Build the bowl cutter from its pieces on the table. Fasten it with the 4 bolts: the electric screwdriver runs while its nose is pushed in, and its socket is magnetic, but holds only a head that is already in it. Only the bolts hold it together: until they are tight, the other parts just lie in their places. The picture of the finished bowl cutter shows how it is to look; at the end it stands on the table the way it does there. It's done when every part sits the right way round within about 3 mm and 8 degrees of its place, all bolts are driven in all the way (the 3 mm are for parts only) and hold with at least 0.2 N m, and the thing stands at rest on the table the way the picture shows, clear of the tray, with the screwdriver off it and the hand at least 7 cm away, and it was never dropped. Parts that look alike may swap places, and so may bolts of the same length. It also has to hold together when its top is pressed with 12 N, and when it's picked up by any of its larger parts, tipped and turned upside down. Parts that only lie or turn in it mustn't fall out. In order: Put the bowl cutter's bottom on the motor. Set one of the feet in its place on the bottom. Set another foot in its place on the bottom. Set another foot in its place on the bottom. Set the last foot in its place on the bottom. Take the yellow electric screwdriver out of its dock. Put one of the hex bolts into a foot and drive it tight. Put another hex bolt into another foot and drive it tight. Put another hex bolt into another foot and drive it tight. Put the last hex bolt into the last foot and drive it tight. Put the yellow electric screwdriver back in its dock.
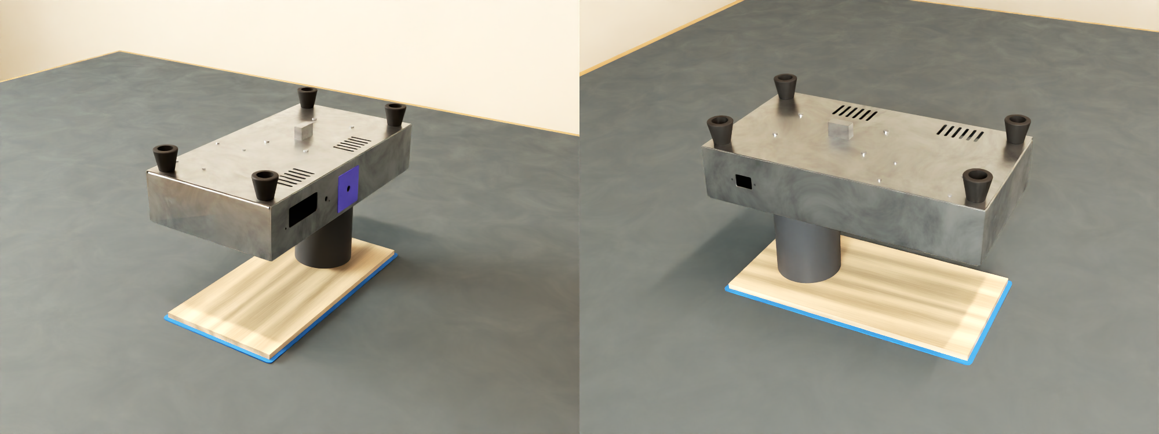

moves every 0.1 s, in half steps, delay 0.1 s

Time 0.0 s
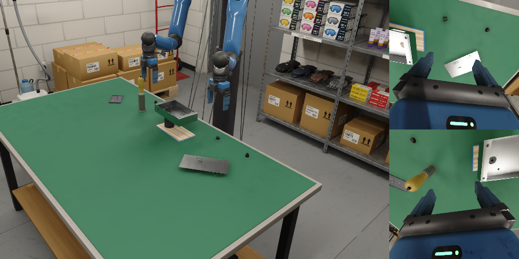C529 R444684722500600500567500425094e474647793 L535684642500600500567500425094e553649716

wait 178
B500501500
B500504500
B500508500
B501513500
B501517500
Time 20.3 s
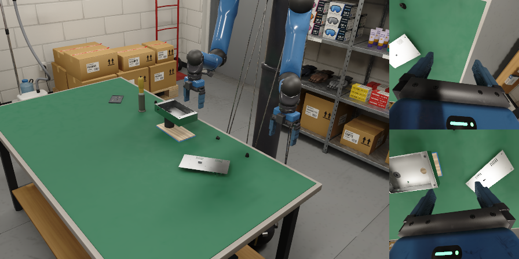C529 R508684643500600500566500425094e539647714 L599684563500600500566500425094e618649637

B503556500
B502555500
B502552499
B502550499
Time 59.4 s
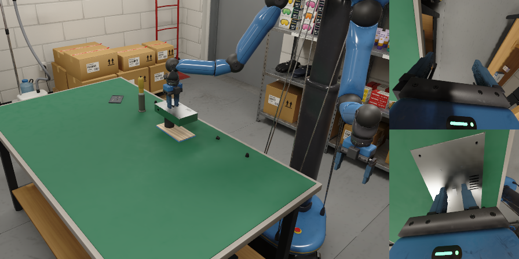C529 R479709689501600500578499563036e558645692 L645684507500600500566500425094e664649581

hold
hold
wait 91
R500498500
R506478500497498499500
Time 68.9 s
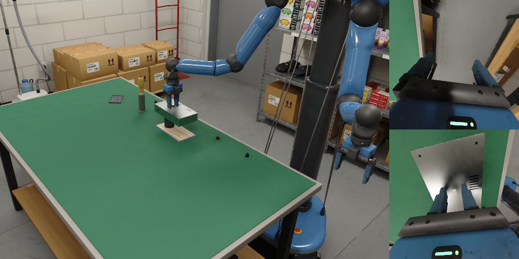C529 R478709689501600500578499563036e558645692 L645684507500600500566500425094e664649581

R516458496497498497500
R546462490493496494500
R577476482490494491500
R597492478488492487500
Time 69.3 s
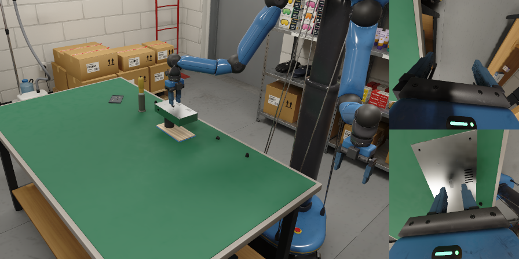C529 R483702688503600497577499564036e562647692 L645684507500600500566500425094e664649581

R603502478488492486500
R603512476485490484500
R597520472484490483500
R591526470484490483500
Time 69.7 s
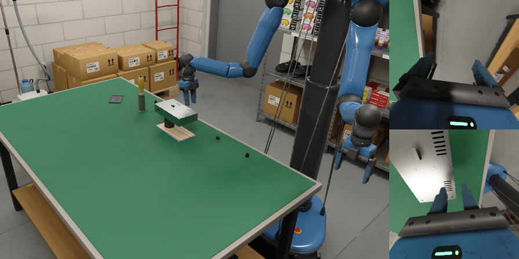C529 R505702683513599489572499569036e577652693 L645684507500600500566500425094e664649581

R589532469483490483500
R583544465483490485500
R574556460485490484500
R564566460485490484500
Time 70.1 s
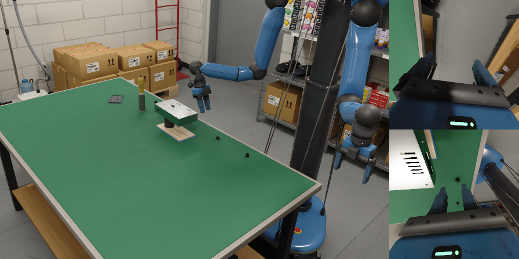C529 R523708678525595479567499574036e590655693 L645684507500600500566500425094e664649581

R550570463488492487500
R536566473490494491500
R525558481491496493500
R514546488496498495500
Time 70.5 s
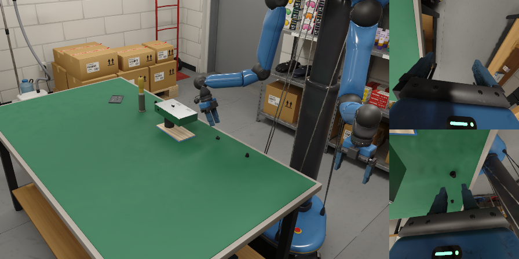C529 R537725669537589472561499579036e593655692 L645684507500600500566500425094e664649581

R506534493497498497500
R504520499
hold
hold
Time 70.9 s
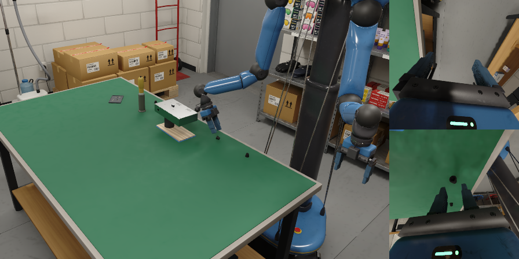C529 R539733667540586470560500580036e590655692 L645684507500600500566500425094e664649581

hold
hold
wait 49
R500504500
R502512499500502500500
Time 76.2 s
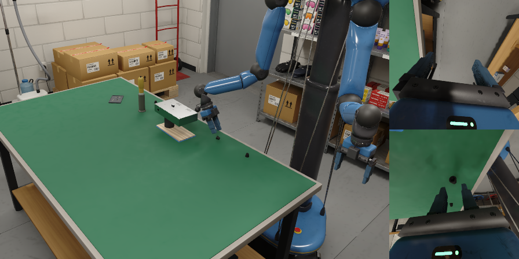C529 R539733667540587470560500580036e590655692 L645684507500600500566500425094e664649581

R503518497500506500500
R503524497500510500500
R503528497500510500500
R502524499500508500500
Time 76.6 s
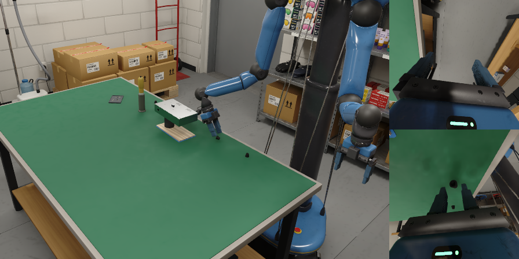C529 R540738666539586468564500577036e590655692 L645684507500600500566500425094e664649581

R502518499501506502500
R502514499501504502500
R502508499500502500500
R500502500
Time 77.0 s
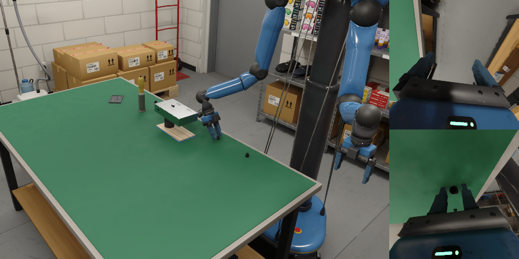C529 R540742666537587467567500574036e590655692 L645684507500600500566500425094e664649581

hold
R500500500500500500464
hold
hold
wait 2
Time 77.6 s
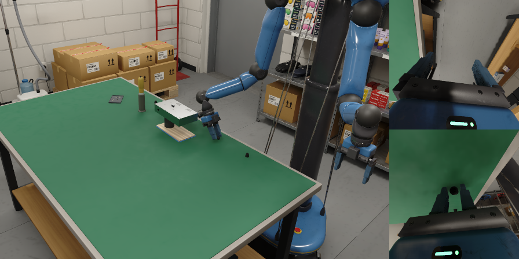C529 R540742666537587466567500574023e589655692 L645684507500600500566500425094e664649581

hold
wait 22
R500498500501500502500
R496486501503498514500
R493470503507494529500
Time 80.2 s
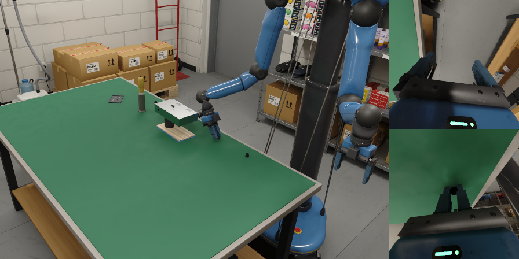C529 R540742666535588467567501574019e590655692 L645684507500600500566500425094e664649581

R484454502515490543500
R473438498520486555500
R461432494523482558500
R448434488523480558500
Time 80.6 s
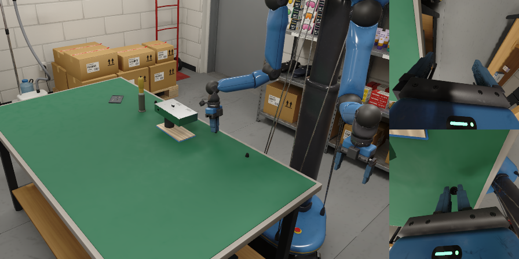C529 R535730666504598480557514581019e607655694 L645684507500600500566500425094e664649581

R438436484524480559500
R431436483524482559500
R427434480521482558500
R426430476519482559500
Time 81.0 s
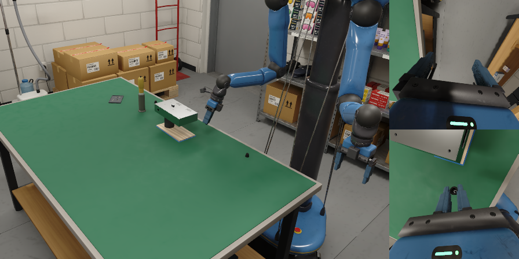C529 R523717663467594494539519590019e615654700 L645684507500600500566500425094e664649581

R425428474516484556500
R425428474511488549500
R430446481508492536500
R439472488504496522500
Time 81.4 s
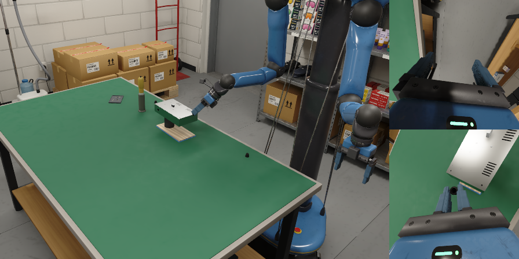C529 R504700656429571498518520596019e613654702 L645684507500600500566500425094e664649581

R455496496
R472514500501500502500
R488514503
hold
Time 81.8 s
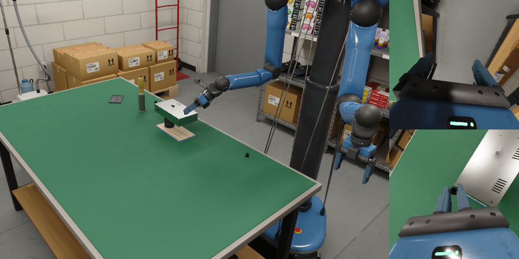C529 R495700655425566498515520597019e608655698 L645684507500600500566500425094e664649581

hold
hold
hold
hold
hold
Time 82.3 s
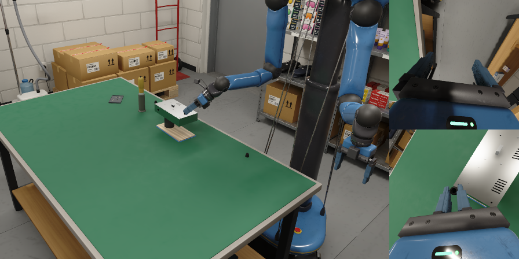C529 R496700655425566498516520597019e608655698 L645684507500600500566500425094e664649581

hold
hold
hold
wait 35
R492502501
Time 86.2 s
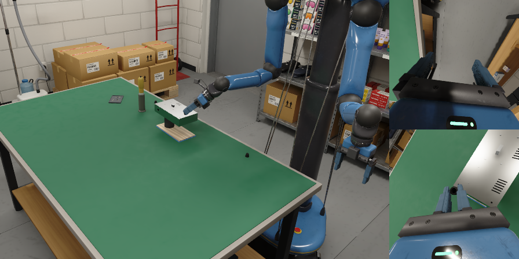C529 R496700655425566498516520597019e608655698 L645684507500600500566500425094e664649581

R484506504
R480510508
R476510510
R477508507
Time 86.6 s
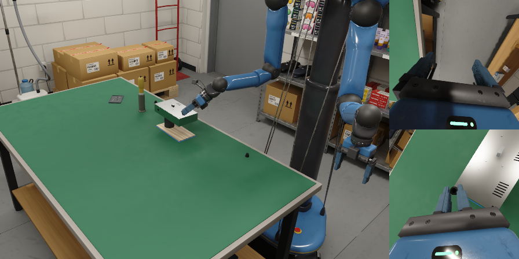C529 R493701656425566498516520597019e606655696 L645684507500600500566500425094e664649581

R483506505
R491504504
hold
hold
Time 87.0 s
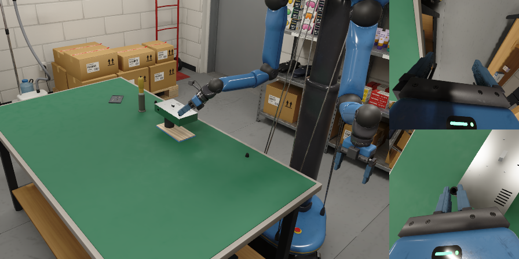C529 R488703658425566498516520597019e604655695 L645684507500600500566500425094e664649581

hold
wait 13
R500500500
R500504500
R500506500
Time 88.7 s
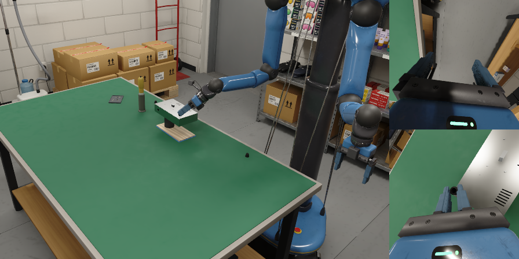C529 R489703657425566498516520597019e604655695 L645684507500600500566500425094e664649581

R501506502
R501504502
R500504500
R500504500
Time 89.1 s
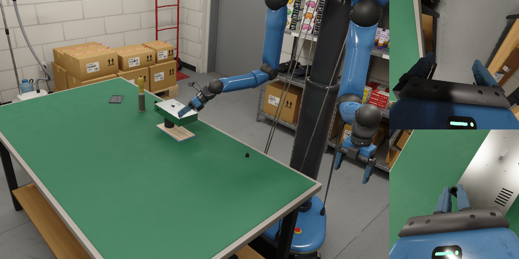C529 R489705658425566498516520597019e603655695 L645684507500600500566500425094e664649581

hold
R500504500
hold
R500502500
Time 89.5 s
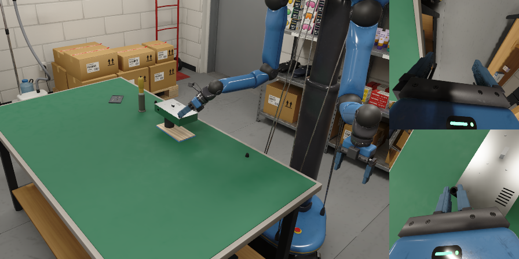C529 R489706658425566498516520597019e603655695 L645684507500600500566500425094e664649581

R502504499
R502506499
hold
R500500500500500500500
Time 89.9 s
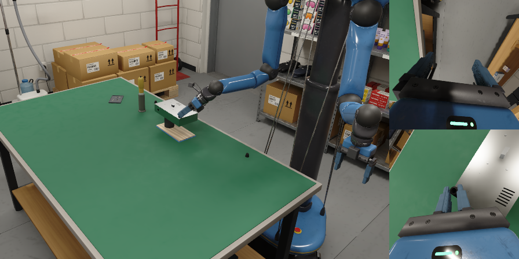C529 R488706658425566499515520597019e603655695 L645684507500600500566500425094e664649581

hold
hold
hold
hold
hold
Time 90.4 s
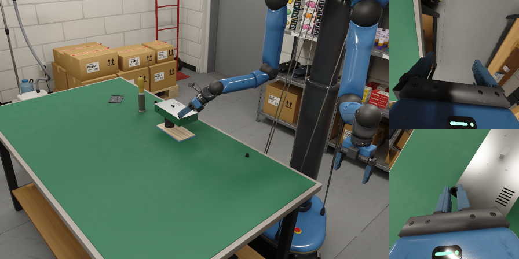C529 R489706658424566499515520597019e603655695 L645684507500600500566500425094e664649581

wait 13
R500500500500500500517
hold
hold
hold
hold
hold
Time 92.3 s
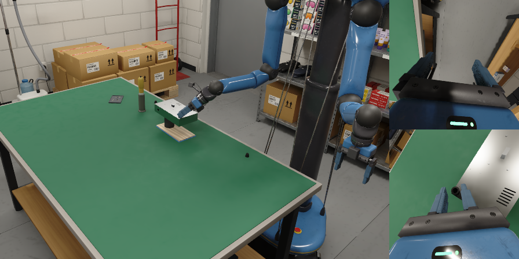C529 R488705657424565498515520597035e603655695 L645684507500600500566500425094e664649581

hold
hold
hold
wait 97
R501492504
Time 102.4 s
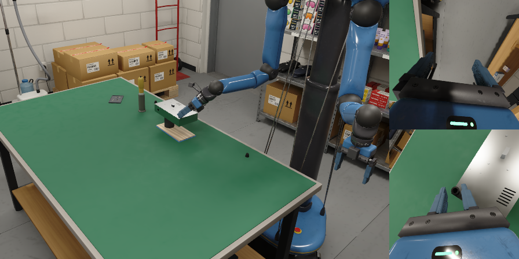C529 R488705657424565498515520597035e603655695 L645684507500600500566500425094e664649581

R506476504
R512454502
R522438500
R528430500
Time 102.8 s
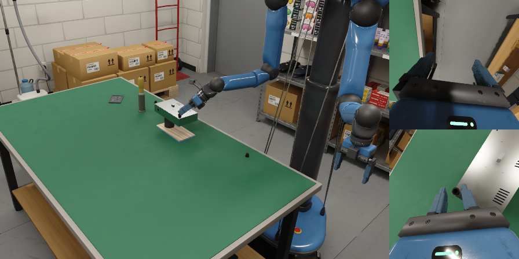C529 R490700658425566499515520597036e605655696 L645684507500600500566500425094e664649581

R528428500
R523434499
R515444500
R507456501
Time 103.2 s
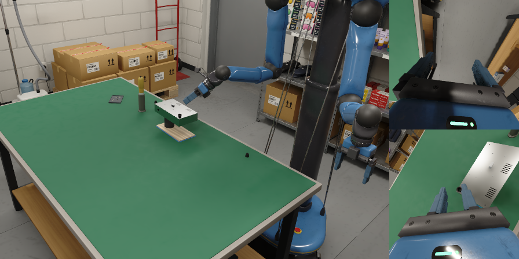C529 R495686658424566499515520597036e609655698 L645684507500600500566500425094e664649581

R503468501
R500480500
hold
R500498500
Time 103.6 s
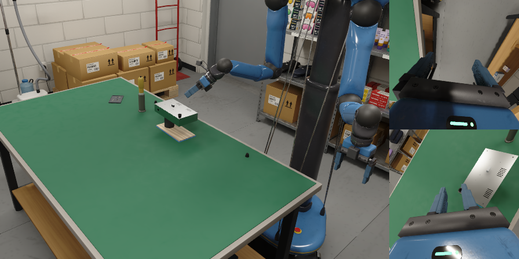C529 R497677658425566499515520597036e609655698 L645684507500600500566500425094e664649581

hold
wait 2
B500498500
B500493500
B500488500
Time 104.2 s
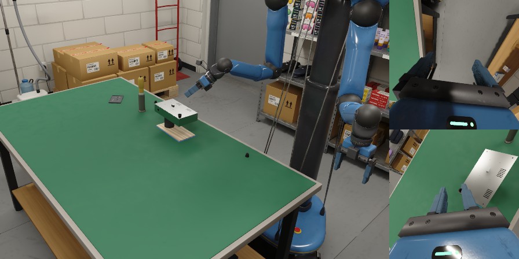C529 R497677658424565499515520597036e609655699 L645684507500600500566500425094e663649581

B500483500
B500477500
B500472500
B500468500
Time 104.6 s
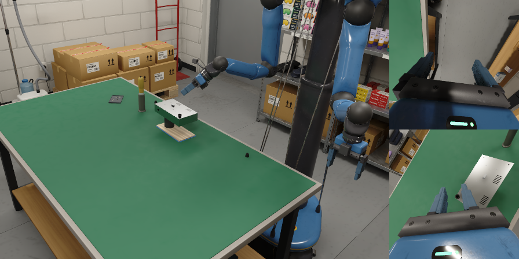C529 R492677663424565499515520597036e604655704 L640684512500600500566500425094e659649586

B500464500
B499459501
B499455501
B500451500
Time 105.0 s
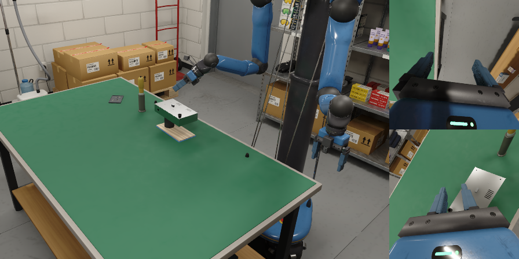C529 R480677677424566499515520597036e593655716 L628684526500600500566500425094e648649599

B500448500
B500445500
B500443500
B500442501
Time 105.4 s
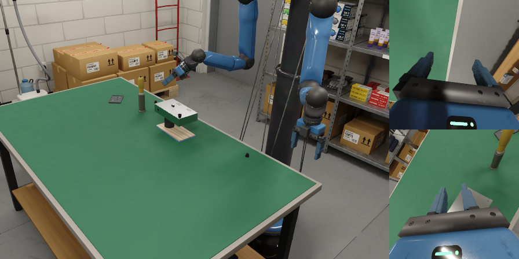C529 R466677693424566499515520597036e578655734 L615684542500600500566500425094e633649616

B499440501
B499438500
B500438500
B500438501
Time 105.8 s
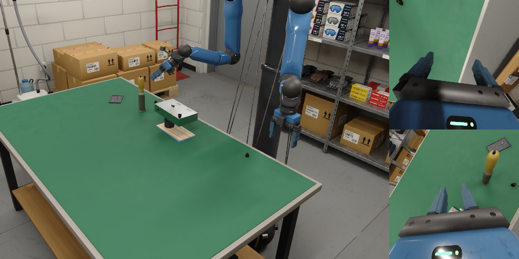C529 R446677716424566498515520597036e560655754 L595684565500600500567500425094e615649636

B500438501
B500439500
B500440500
B499442501
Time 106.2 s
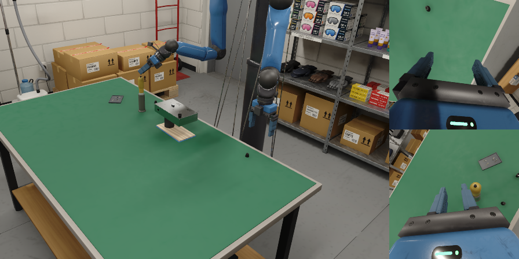C529 R427677736425566498515520597036e541655775 L576684586500600500567500425094e597649657

B499444501
B499447500
B500450500
B500453500
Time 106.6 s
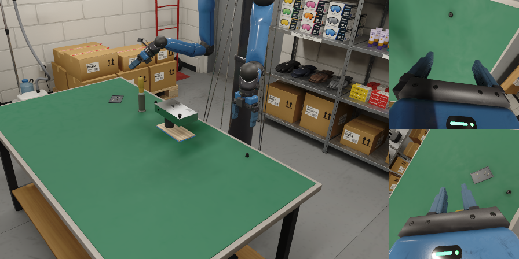C529 R411677755425566498515520597036e525655794 L560684605500600500567499426094e580649676

B500457500
B500461500
B500465500
B500470501
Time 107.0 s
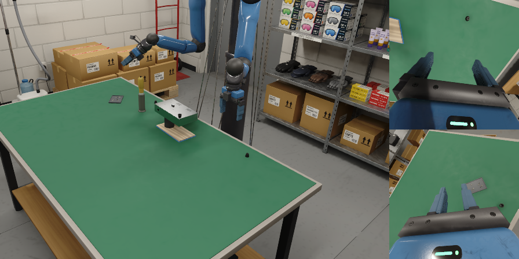C529 R398677769425566498515520597036e512655808 L548684619501600500567499426094e567649691

B500475501
B500480500
B500485500
B500491500
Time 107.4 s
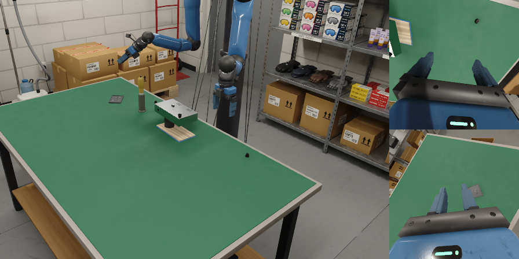C529 R391677777425566498515520597036e504655817 L541684626501600500567499426094e559649700

B500496500
hold
hold
hold
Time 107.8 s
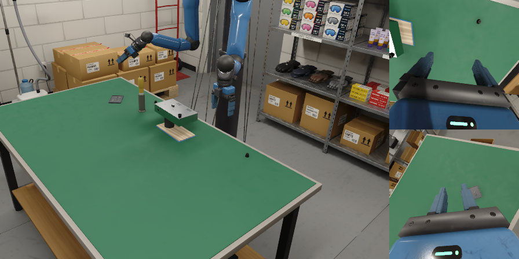C529 R391677777425566498515520597036e502655819 L540684627500600500567500426094e558649702

hold
hold
hold
hold
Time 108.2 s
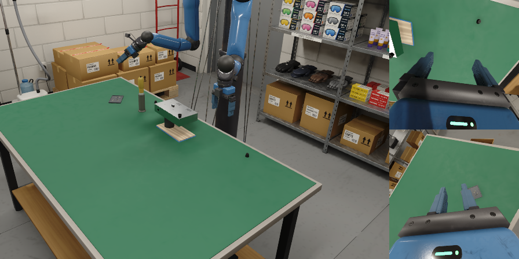C529 R391677777425566498515520597036e502655819 L540684627500600500567500426094e558649701

hold
hold
hold
hold
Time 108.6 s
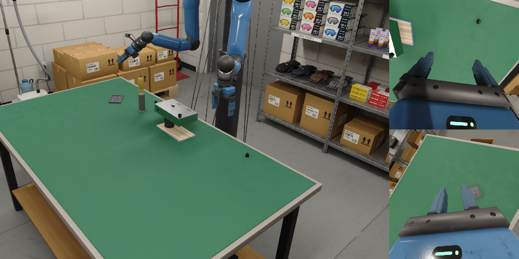C529 R391677777425566498515520597036e502655819 L540684627500600500567500426094e558649701

hold
hold
hold
hold
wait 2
